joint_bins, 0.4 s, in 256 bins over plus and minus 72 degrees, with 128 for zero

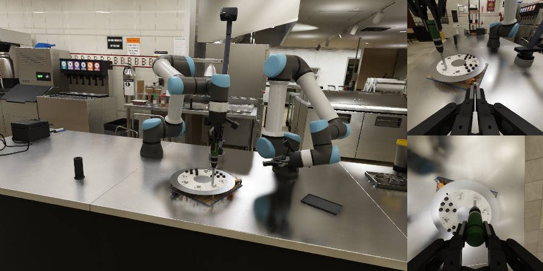R joints 38 19 84 103 91 -40, 471 64 235, 0 -2 -100, 98 -20 1, 30. L joints -44 -1 137 69 51 13, 348 301 138, -10 -95 -30, -99 11 -2, 2. Camera 1476 230 532, -95 -21 -25, -23 97 5

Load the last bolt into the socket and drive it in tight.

128 128 128 128 128 128 0 132 127 130 129 124 130 0
